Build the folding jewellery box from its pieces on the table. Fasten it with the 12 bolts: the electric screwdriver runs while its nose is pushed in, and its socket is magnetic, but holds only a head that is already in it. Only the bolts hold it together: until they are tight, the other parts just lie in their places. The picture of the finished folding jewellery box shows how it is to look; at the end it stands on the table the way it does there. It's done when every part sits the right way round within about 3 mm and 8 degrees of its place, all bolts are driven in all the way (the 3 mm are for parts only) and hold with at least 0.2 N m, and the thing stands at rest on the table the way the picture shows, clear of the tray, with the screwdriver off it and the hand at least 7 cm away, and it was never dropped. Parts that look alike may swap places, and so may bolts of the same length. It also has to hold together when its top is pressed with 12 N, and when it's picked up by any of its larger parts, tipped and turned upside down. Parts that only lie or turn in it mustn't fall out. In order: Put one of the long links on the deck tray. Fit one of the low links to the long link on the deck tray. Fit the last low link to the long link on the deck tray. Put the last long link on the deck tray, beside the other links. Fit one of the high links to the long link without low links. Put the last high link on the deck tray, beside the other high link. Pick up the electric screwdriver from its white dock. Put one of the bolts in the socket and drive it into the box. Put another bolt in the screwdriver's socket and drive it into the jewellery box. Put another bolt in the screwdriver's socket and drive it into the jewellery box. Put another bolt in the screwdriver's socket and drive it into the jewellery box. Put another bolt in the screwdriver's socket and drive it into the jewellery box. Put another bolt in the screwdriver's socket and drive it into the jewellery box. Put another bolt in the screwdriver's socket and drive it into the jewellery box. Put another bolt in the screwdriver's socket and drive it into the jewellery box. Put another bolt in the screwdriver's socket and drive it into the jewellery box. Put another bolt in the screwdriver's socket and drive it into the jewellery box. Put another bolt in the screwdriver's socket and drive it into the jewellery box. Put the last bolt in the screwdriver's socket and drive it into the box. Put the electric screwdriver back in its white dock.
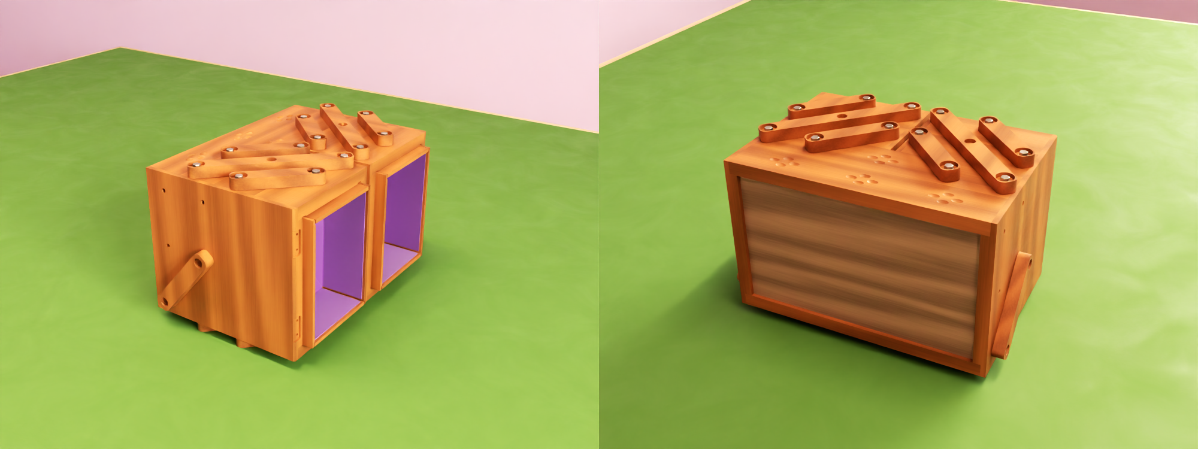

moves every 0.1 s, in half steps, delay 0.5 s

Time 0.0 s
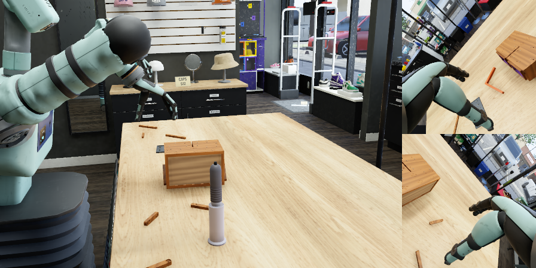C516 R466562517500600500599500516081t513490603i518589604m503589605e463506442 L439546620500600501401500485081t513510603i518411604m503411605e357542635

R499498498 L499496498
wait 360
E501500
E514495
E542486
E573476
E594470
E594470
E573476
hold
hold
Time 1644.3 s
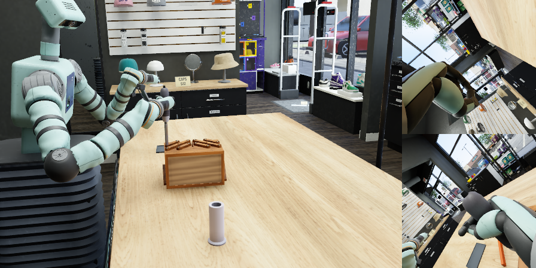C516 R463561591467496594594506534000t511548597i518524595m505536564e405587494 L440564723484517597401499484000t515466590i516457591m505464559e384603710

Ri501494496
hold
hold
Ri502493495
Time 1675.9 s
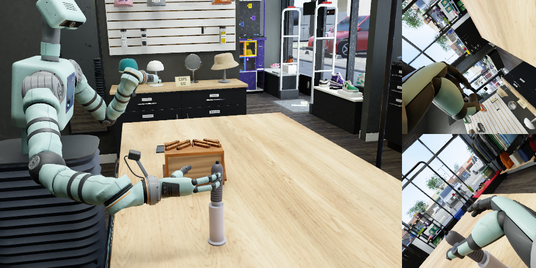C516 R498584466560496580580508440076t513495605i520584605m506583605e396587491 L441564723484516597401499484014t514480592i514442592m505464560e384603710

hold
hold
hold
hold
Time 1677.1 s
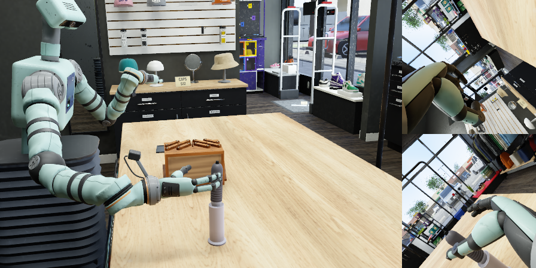C516 R498584466560496580580508440076t513495605i520584605m506583605e396587491 L441564723484516597401499484025t514487591i513434591m505464562e384603710

done
